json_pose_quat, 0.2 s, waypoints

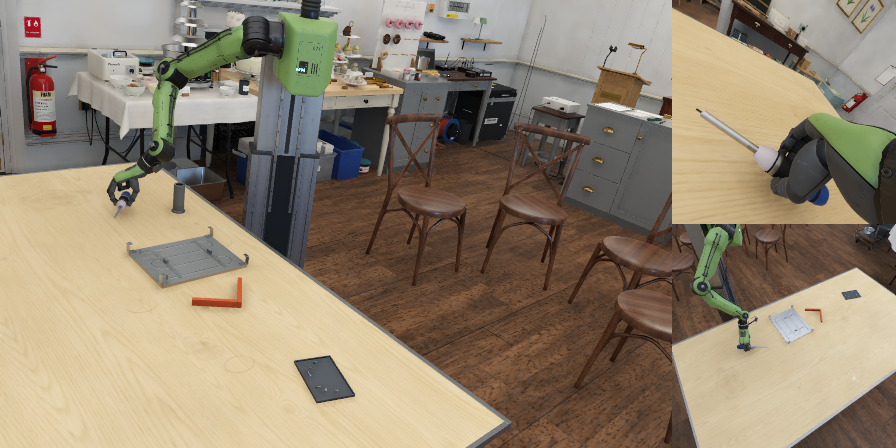R 132 -570 811, 2 -7 -100, -8 -99 7, 26, tips 16 29 123, 24 70 125, 7 69 125, -11 43 56. Base. Camera 2080 -420 1657, -87 27 -40, 23 96 15
{"arm": {"position": [0.132, -0.570, 0.811], "rotation": [0.035, 0.999, -0.038, 0.009], "gripper": 0.026, "thumb": [0.016, 0.029, 0.123], "index": [0.024, 0.070, 0.125], "middle": [0.007, 0.069, 0.125], "ring": [-0.011, 0.043, 0.056]}, "base": [0.000, 0.000, 0.000]}

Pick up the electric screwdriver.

{"arm": {"position": [0.132, -0.570, 0.812], "rotation": [0.034, 0.999, -0.039, 0.009], "gripper": 0.011, "thumb": [0.018, 0.053, 0.115], "index": [0.022, 0.057, 0.122], "middle": [0.006, 0.056, 0.119]}}
